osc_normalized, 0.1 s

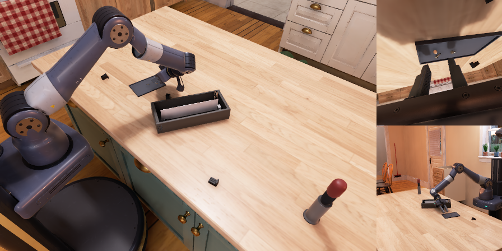R 599 -62 41, 5 76 -65, -100 7 0, 33. Base. Camera -132 -682 748, 58 35 -74, 53 -85 0

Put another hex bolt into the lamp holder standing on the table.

[0.000, 0.002, -0.006, 0.000, 0.000, 0.000, 0.78, 0.000, 0.000, 0.000]
